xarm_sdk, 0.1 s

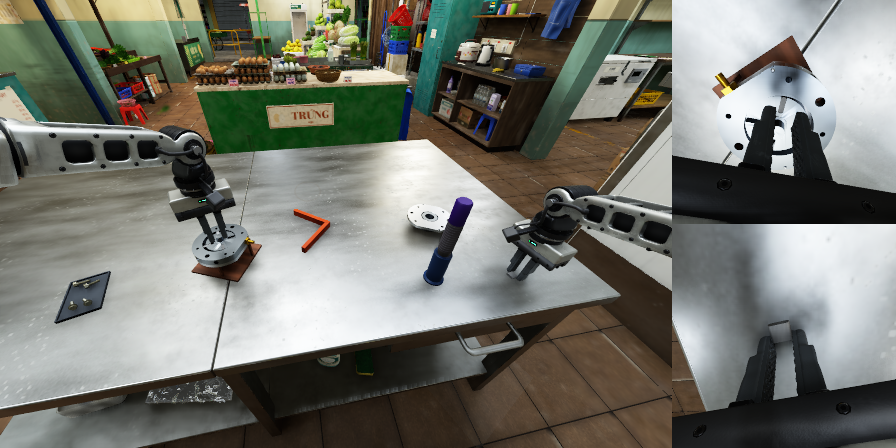R 508 -448 12, 0 0 -100, 94 33 0, 17. L 537 276 109, -2 1 -100, -53 85 2, 17. Base. Head 0 40. Camera 125 0 487, 77 0 -64, 0 -100 0
right.set_servo_cartesian([507.9, -448.2, 12.4, -179.8, -0.1, 109.4])
right.set_gripper_position(132)
left.set_servo_cartesian([537.4, 275.8, 108.9, 179.0, -0.9, -147.8])
left.set_gripper_position(128)
base.move(0.0, 0.0, 0.0)
head.move(0.1, 40.0)

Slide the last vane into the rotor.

right.set_servo_cartesian([507.9, -448.2, 18.4, -179.8, -0.1, 109.4])
right.set_gripper_position(95)
left.set_servo_cartesian([532.6, 265.1, 111.9, 180.0, -2.1, -149.8])
left.set_gripper_position(129)
base.move(0.0, -0.1, 0.0)
